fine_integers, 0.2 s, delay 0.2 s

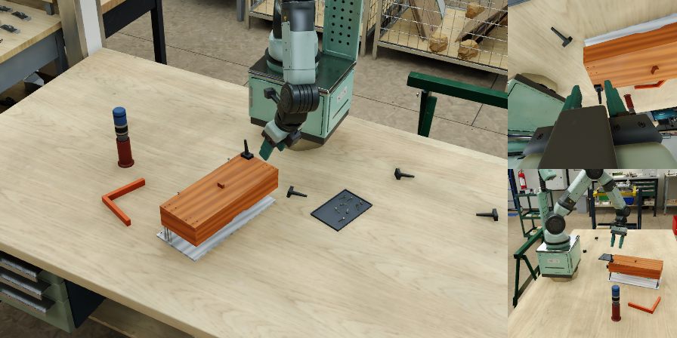R 346 80 184, -17 -39 -90, 95 -31 -4, 44. Camera 1664 733 1239, -70 -38 -61, -47 88 0
34571,8027,18352,23142,16900,-5507,4449

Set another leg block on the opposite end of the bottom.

31380,12681,14350,19563,18533,-6032,4449
